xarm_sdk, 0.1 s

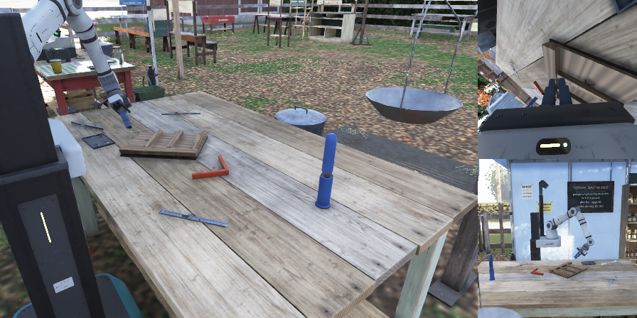R 315 -393 102, -70 -3 -71, 63 -49 -60, 6. Base. Camera -1012 9 578, 73 -53 -44, -59 -81 0
arm.set_servo_cartesian([315.1, -392.8, 101.9, -139.6, 21.2, 69.6])
arm.set_gripper_position(48)
base.move(0.0, 0.0, 0.0)

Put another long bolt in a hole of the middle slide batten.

arm.set_servo_cartesian([296.9, -410.1, 104.9, -141.5, 13.6, 64.0])
arm.set_gripper_position(2)
